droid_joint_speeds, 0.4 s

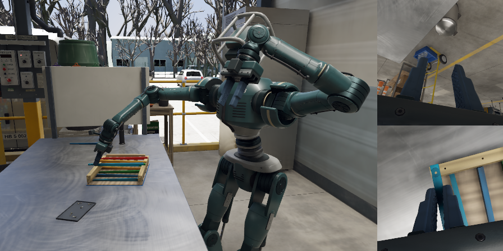R joints 88 58 -118 72 -106 49 65, 560 -494 882, 32 -25 -92, -62 -79 0, 10. L joints 121 65 -80 113 -86 99 -133, 440 298 1279, 52 0 -86, 0 100 0, 34. Torso joints 451. Base. Camera 997 841 1387, -59 -77 -22, -79 61 1

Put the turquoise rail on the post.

[-0.19, -0.03, 0.01, -0.18, 0.05, -0.26, -0.22, 1.00, 0.00, 0.00, 0.00, 0.00, 0.00, 0.00, 0.00, 0.69, 0.000, 0.000, 0.000, 0.000]
